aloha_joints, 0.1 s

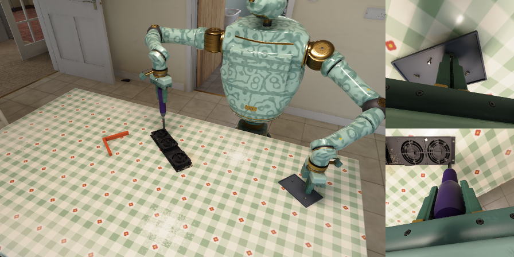R joints 98 88 -92 128 122 -107 96, 356 -390 204, 0 0 -100, -38 -92 0, 37. L joints 60 56 -74 96 94 -90 -3, 463 329 15, 0 0 -100, 94 35 0, 3. Torso joints 304. Base. Camera 1306 205 821, -74 -34 -58, -42 91 1
[1.040, 0.977, -1.285, 1.670, 1.633, -1.573, -0.053, 0.02, 1.715, 1.529, -1.606, 2.228, 2.138, -1.867, 1.683, 0.34, 0.304, 0.000, 0.000, 0.000]

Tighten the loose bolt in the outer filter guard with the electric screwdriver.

[1.038, 0.977, -1.285, 1.670, 1.632, -1.571, -0.055, 0.05, 1.719, 1.530, -1.603, 2.229, 2.144, -1.873, 1.687, 0.25, 0.304, 0.000, 0.000, 0.000]
